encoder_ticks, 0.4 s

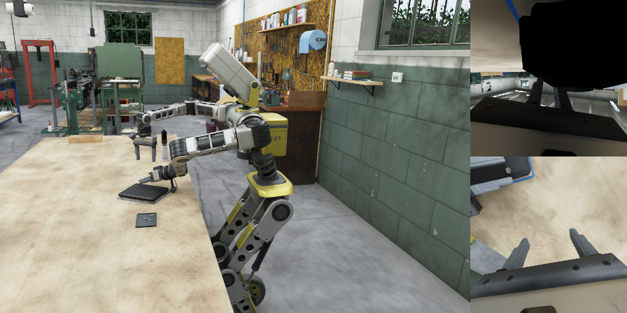R joints 92 54 -98 88 91 -84 -28, 490 -309 872, -1 -1 -100, 88 -47 0, 80. L joints 78 -8 -123 82 2 -62 -79, 499 -165 803, 83 -40 -39, 51 83 23, 21. Torso joints 356. Base. Camera 400 1490 1395, -20 -94 -28, -98 20 2
3094,2659,930,3048,3084,1093,1733,80,2936,1954,652,2981,2068,1338,1145,21,356,0,0,2048

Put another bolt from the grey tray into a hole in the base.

3095,2659,930,3048,3084,1092,1733,80,2936,1954,653,2981,2069,1338,1144,23,356,0,0,2048
